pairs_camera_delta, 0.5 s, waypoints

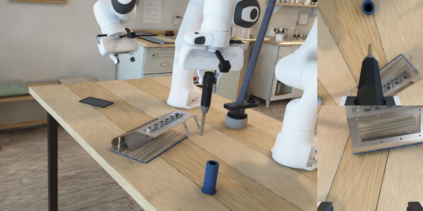R -145 -197 1574, 40 91 -15, -67 17 -73, 80. L 154 -79 1128, -9 94 33, -96 0 -27, 28. Camera 595, 8 -95 -31

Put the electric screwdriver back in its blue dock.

R: position x=+0 y=+0 z=+0 | L: position x=+38 y=+40 z=-75 rotation rx=-0.4 ry=+0.1 rz=-0.3 grip=-28
